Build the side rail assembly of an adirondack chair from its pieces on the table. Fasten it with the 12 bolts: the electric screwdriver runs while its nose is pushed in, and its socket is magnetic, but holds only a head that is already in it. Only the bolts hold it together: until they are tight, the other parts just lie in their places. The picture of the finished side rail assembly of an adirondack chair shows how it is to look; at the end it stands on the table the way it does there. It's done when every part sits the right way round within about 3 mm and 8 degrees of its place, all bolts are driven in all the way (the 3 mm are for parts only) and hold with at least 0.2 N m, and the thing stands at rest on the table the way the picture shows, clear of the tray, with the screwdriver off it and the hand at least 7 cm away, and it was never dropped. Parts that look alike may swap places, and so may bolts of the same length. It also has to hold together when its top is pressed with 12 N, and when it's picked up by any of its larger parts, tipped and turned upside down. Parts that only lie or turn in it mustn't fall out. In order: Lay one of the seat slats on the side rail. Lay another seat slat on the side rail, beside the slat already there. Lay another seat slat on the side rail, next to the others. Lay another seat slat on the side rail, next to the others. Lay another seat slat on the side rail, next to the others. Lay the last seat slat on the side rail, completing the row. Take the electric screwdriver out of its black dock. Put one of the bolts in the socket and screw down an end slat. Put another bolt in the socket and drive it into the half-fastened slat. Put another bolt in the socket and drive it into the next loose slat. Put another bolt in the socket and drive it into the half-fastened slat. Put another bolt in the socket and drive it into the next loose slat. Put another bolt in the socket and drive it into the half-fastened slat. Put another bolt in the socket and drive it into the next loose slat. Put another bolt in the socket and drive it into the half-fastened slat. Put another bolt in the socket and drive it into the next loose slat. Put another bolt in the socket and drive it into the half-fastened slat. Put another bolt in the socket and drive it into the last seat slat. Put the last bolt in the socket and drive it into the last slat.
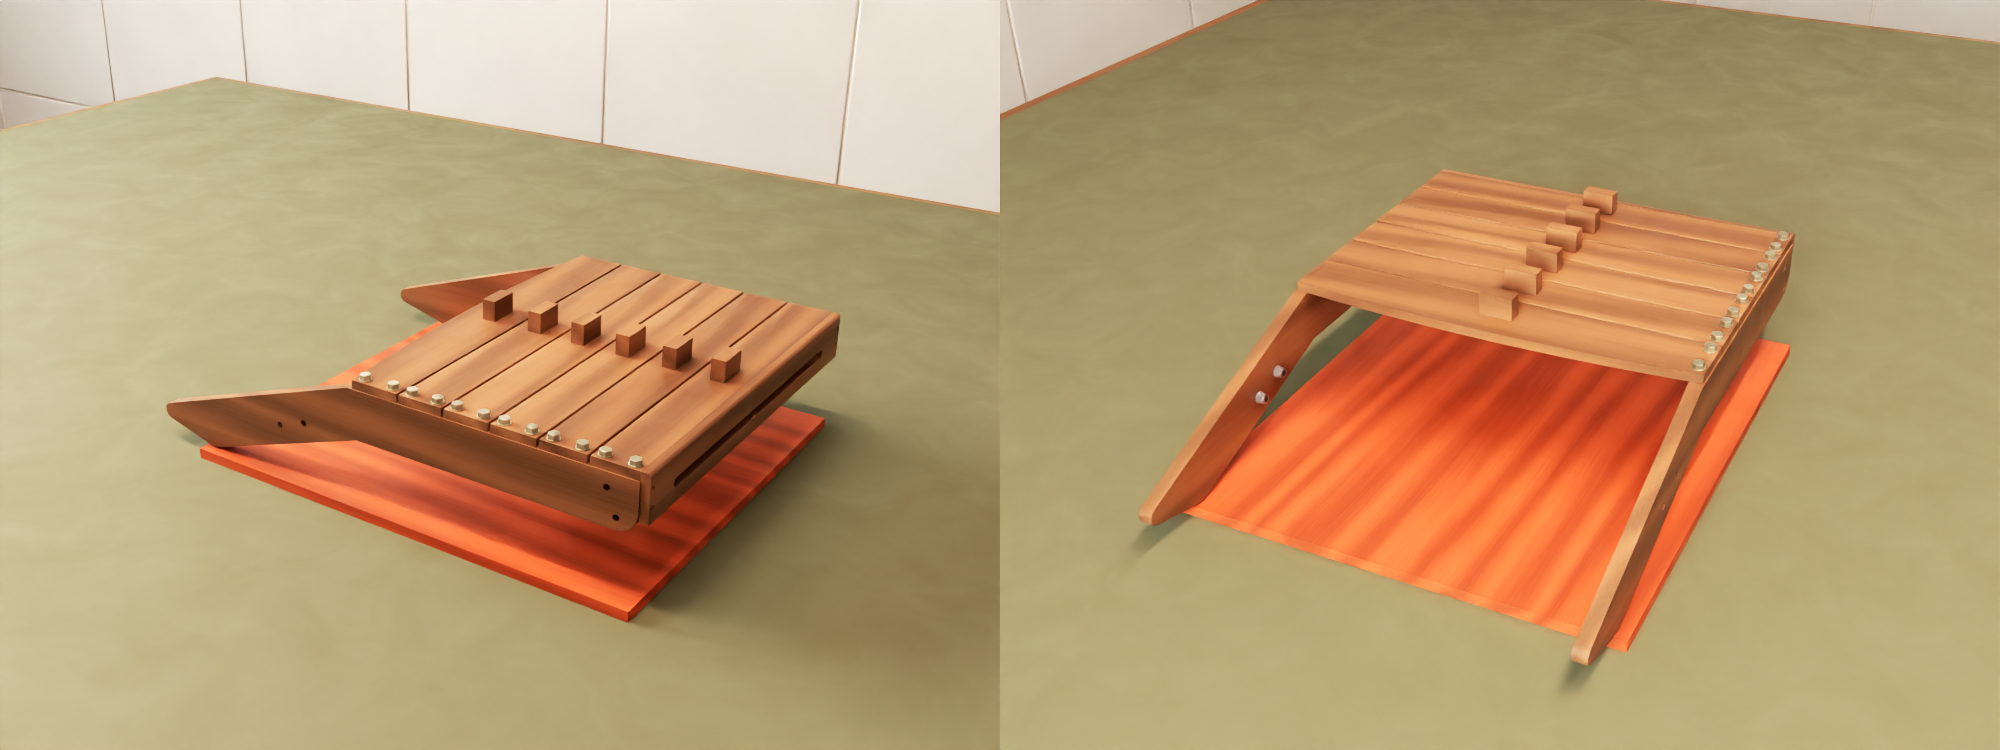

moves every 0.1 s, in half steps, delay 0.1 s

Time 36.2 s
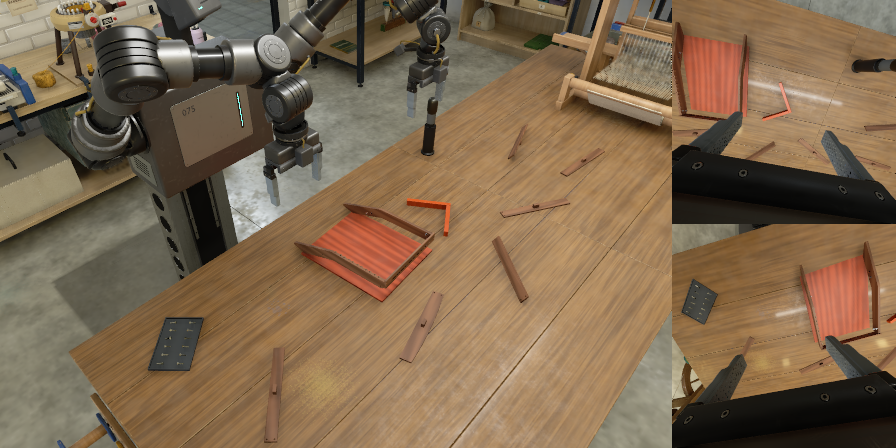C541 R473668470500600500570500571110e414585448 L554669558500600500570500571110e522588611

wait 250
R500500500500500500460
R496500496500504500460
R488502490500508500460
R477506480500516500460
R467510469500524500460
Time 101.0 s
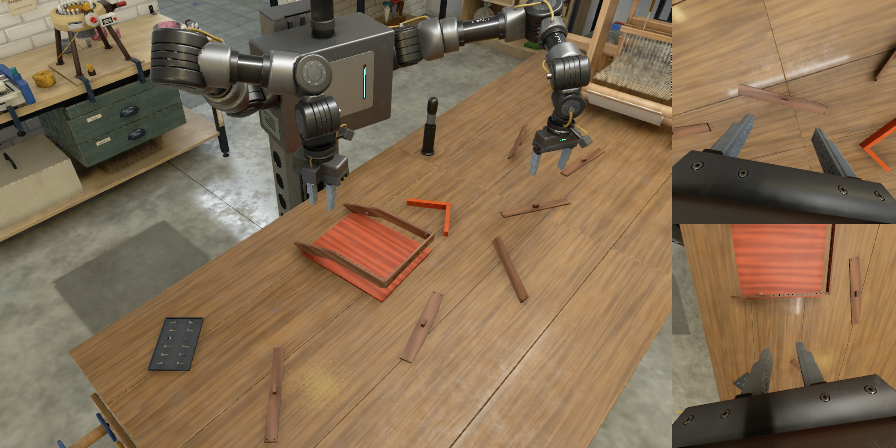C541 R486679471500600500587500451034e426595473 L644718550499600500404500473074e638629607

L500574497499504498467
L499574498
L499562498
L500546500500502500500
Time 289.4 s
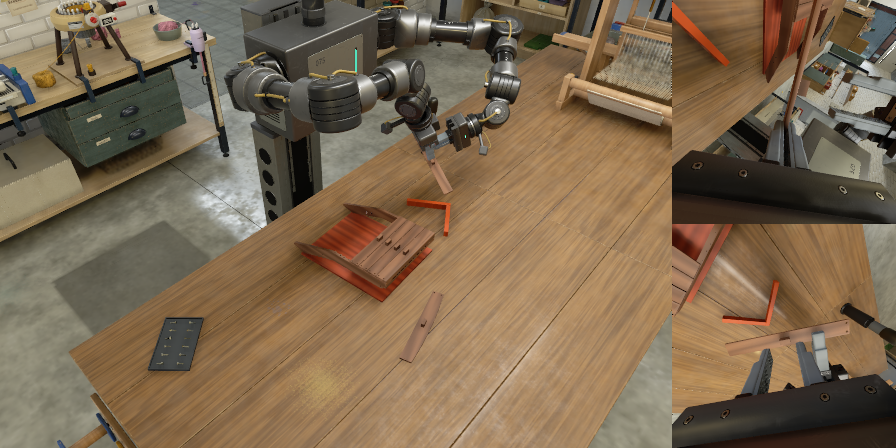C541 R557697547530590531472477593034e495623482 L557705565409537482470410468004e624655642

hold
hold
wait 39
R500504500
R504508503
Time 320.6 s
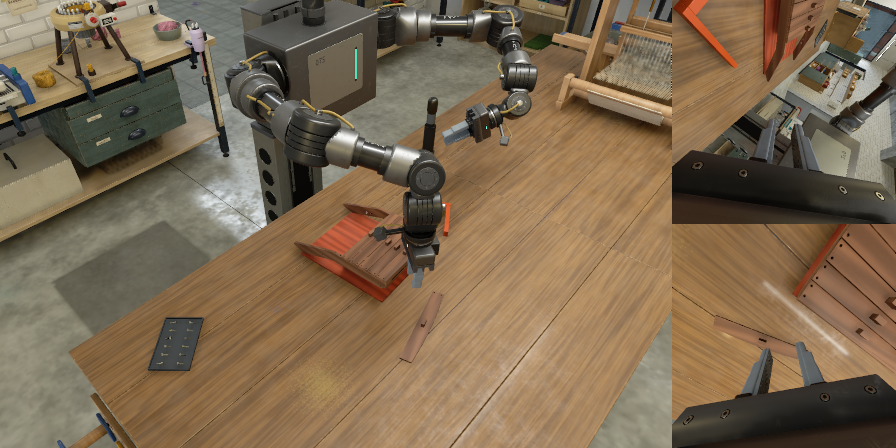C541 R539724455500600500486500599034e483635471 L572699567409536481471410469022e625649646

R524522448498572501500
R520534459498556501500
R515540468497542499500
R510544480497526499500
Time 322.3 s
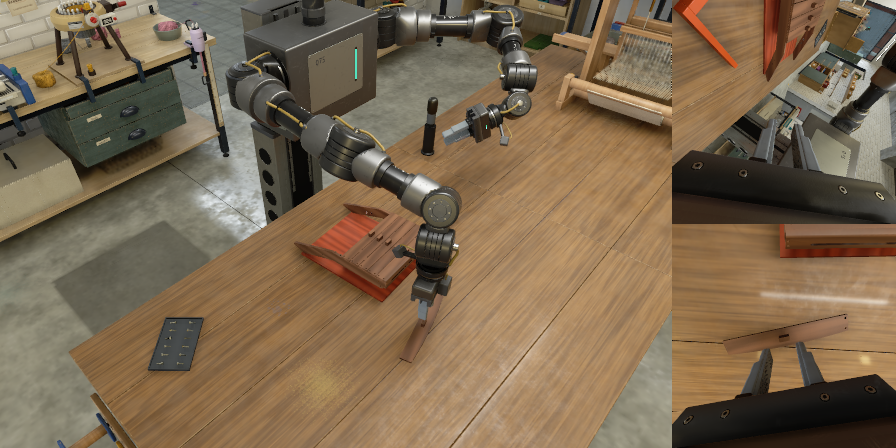C541 R545737442500600500547500589034e500652482 L572699567409536481471409469022e625649646

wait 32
R500502500
R500506500
R498514501
R498526501
R498536501e497520499
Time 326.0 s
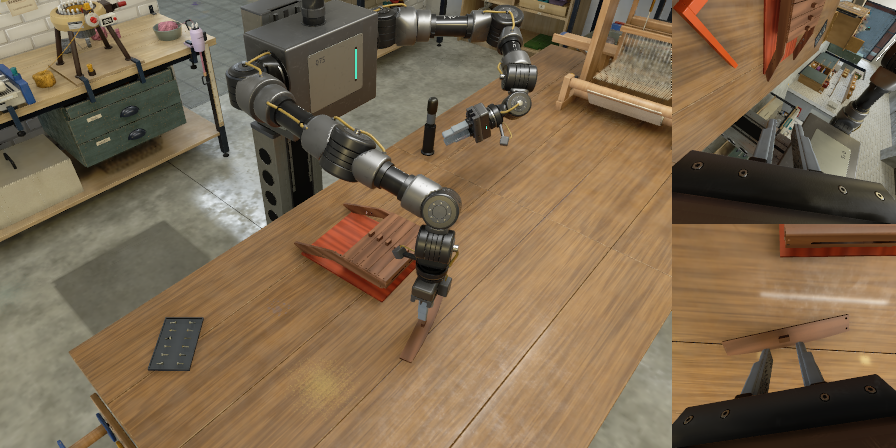C541 R545738442500600500547500589034e501653483 L572699567409536481471409469022e625649646

R499542503
R498540501
R500532500
R502524499
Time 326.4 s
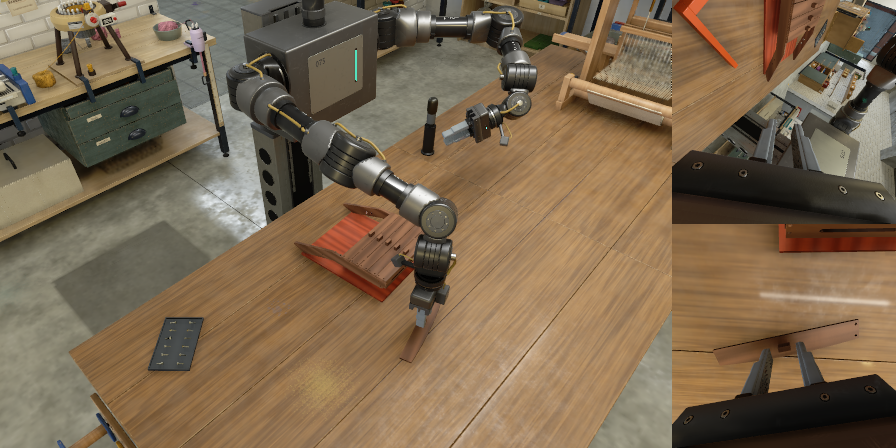C541 R544745442500600500547500588034e501658483 L572699567409536481471409469022e625649646

R500518500
R500512500
hold
hold
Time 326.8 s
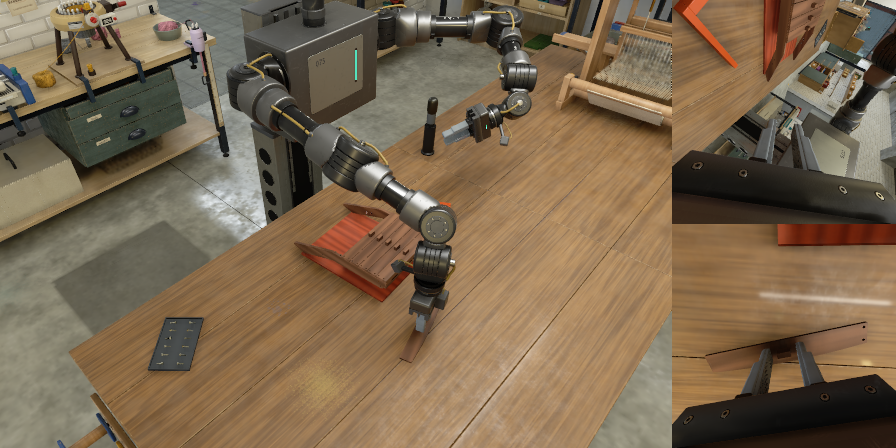C541 R545749442500600500547500589034e502661485 L572699567409536481471409469022e625649646

R500500500500502500466
hold
hold
hold
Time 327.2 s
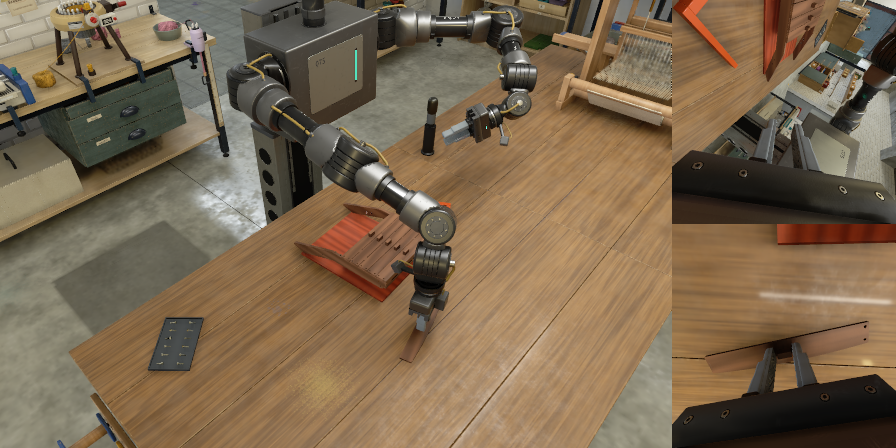C541 R545749442500600500547500588018e503662485 L572699567409536481471409469022e625649646

hold
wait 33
R500496500
R500492500
R500480500
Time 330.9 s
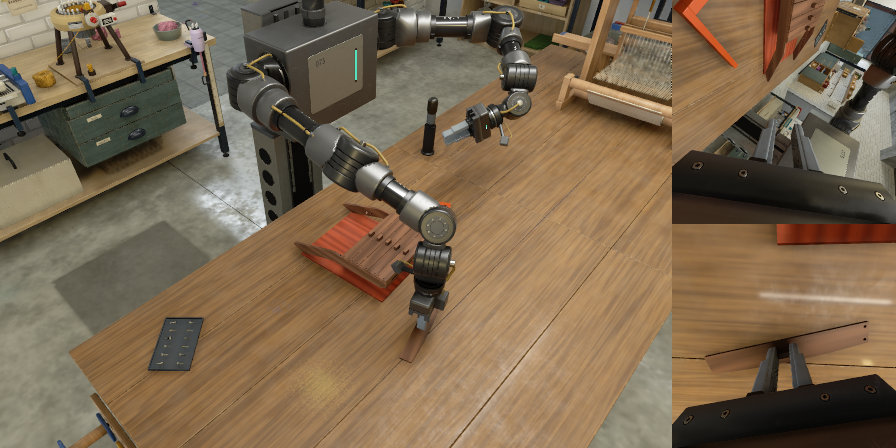C541 R545749442500600500547500588017e503662485 L572699567409536481471409469022e625649646

R500466500
R500448500
R500430500
R498418501500498500500
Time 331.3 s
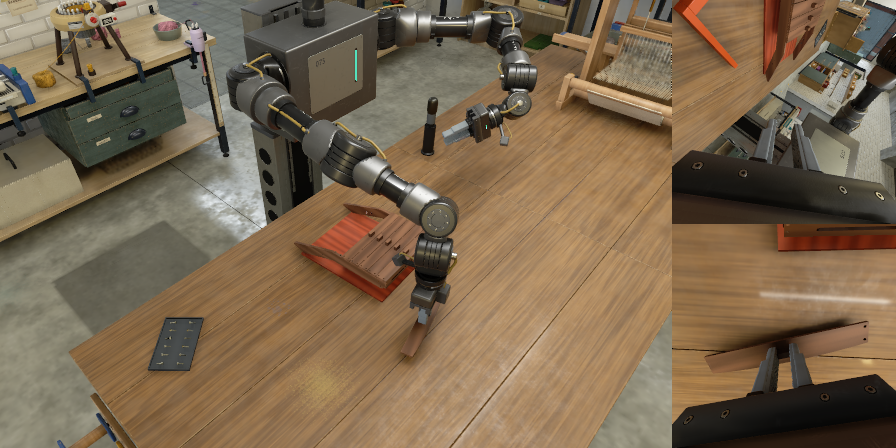C541 R545742442500600500547500588017e501657483 L572699567409536481471409469022e625649646

R498408505500492500500
R493410512500484500500e463418474
R487422524500472500500
R479438535501456502500
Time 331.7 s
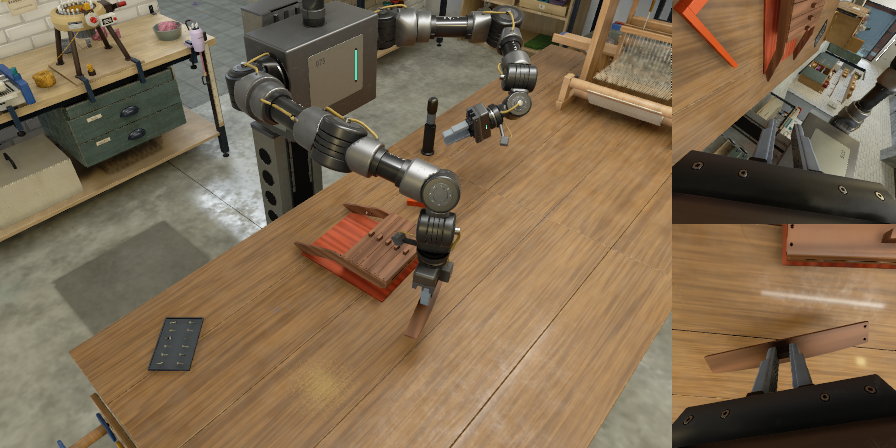C541 R544725443500600499541500591017e496644479 L572699567409536481471409469022e625649646

R474458546503438501500
R471474554503424501500
R467488565500414500500e440460474
R465496570500406500500
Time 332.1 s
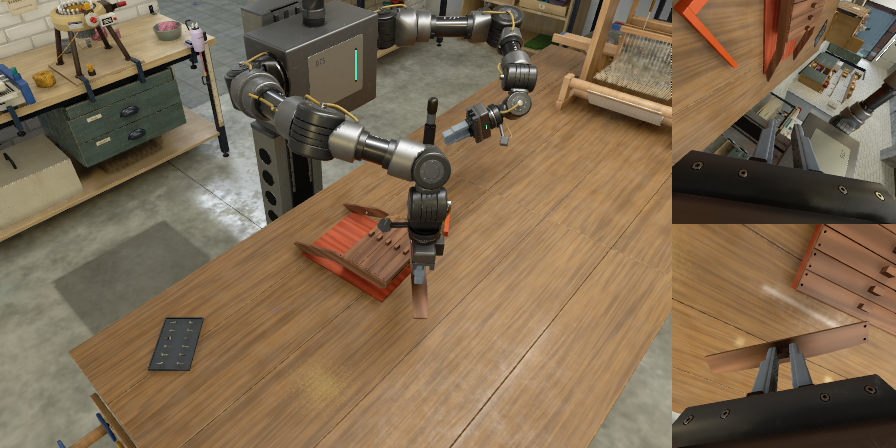C541 R539718452500600500500500600017e485633473 L572699567409536481471409469022e625649646

R463500574500404500500
R462500572503404501500
R462500572503404501500
R464500571503404501500
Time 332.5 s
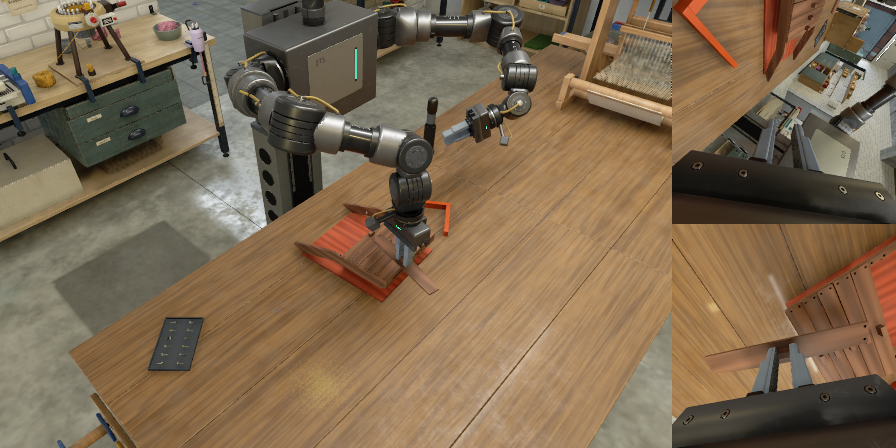C541 R533718464500600499447501585017e476627469 L572699567409536481471409469022e625649646

R462500572500404500500
R462498572500404500500
R462498572500404500500
R460500573501404502500e490478503
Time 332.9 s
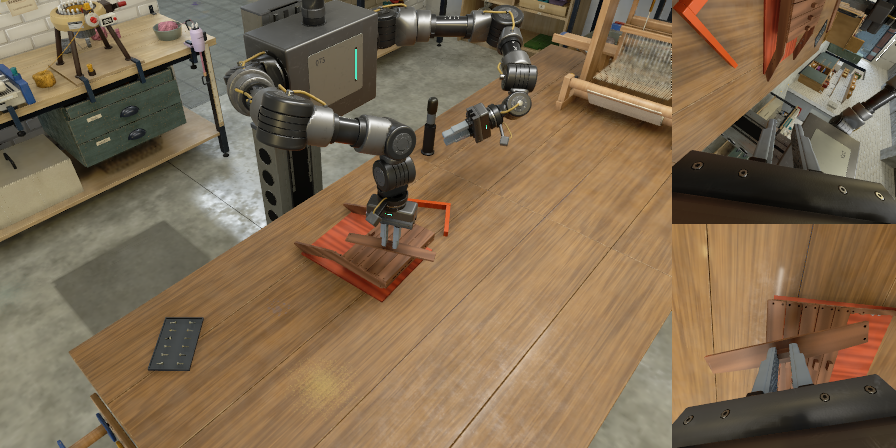C541 R525718480501600499404501529017e471624468 L572699567409536481471409469022e625649646

R462500572501404502500
R463500574501404502500
R465502570503408501500
R468508567502416499500e510492506
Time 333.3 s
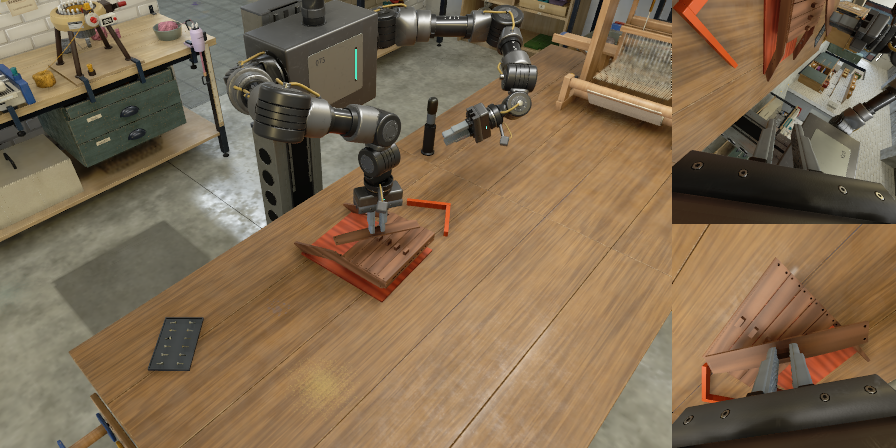C541 R519718492500600499403500474017e470620469 L572699567409536481471409469022e625649646

R472516556502430499500
R475524548500444500500
R479532539501460502500
R485536529500476500500
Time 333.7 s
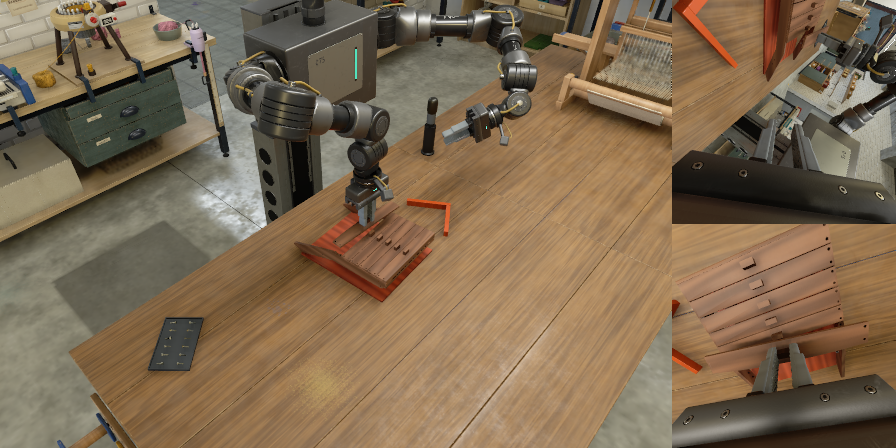C541 R513721504500600500430500429017e472620470 L572699567409536481471409469022e625649646

R492536520
R495532512
R496524506500500500500
R497514504
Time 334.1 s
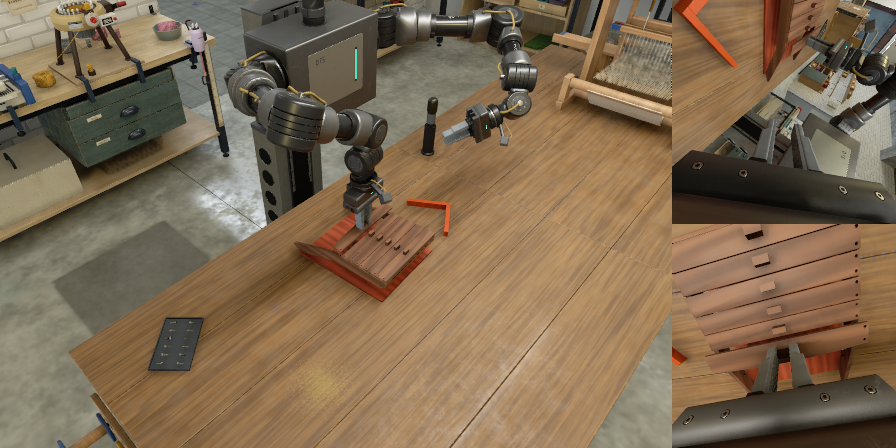C541 R511728508500600500435500424017e475625470 L572699567409536481471409469022e625649646

hold
R498502501
hold
hold
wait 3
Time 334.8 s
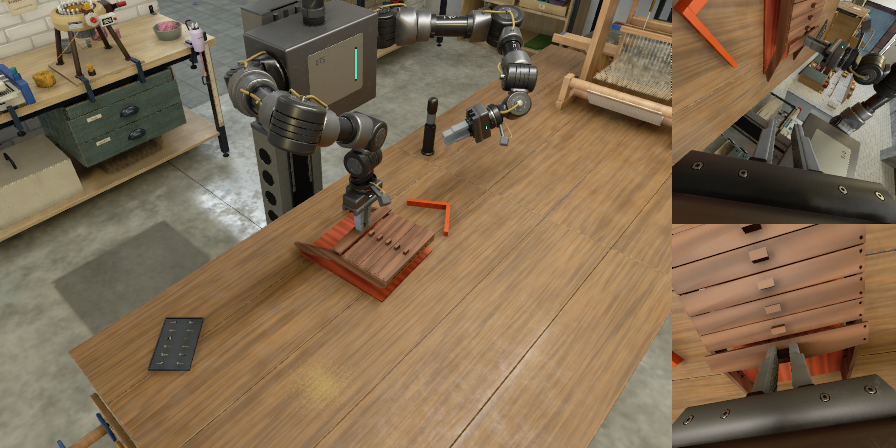C541 R511729508500600500435500424017e476627470 L572699567409536481471409469022e625649646

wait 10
R500500500
hold
hold
hold
hold
hold
hold
hold
hold
hold
R500500500
R500504500
R498508501
R498510501
R500508500
hold
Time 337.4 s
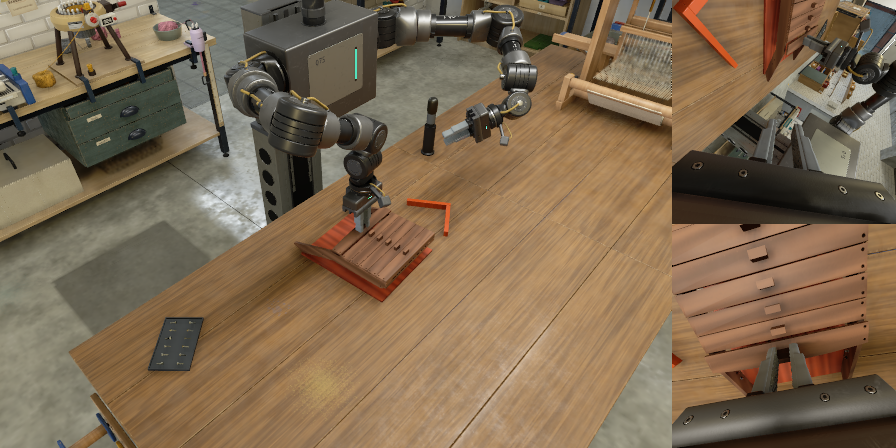C541 R511730508500600500435500424017e476628469 L572699567409536481471409469022e625649646

R502504499
hold
R499502498
R499502498
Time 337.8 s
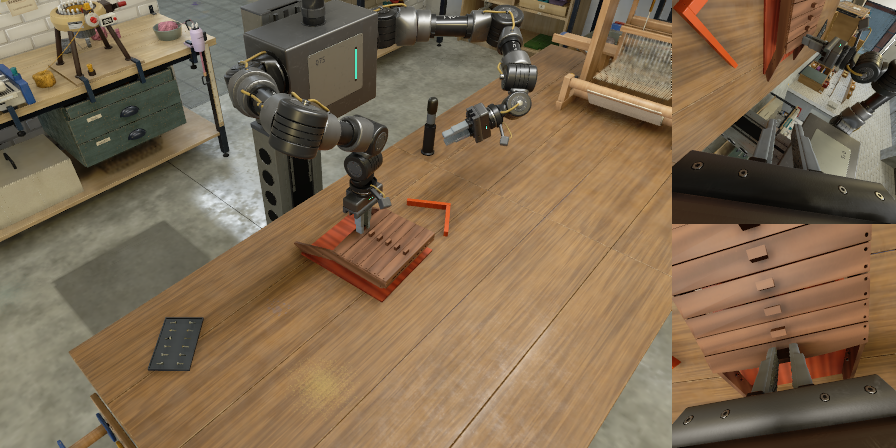C541 R511731508500600500435500424017e477629469 L572699567409536481471409469022e625649646

hold
R500502500
hold
hold
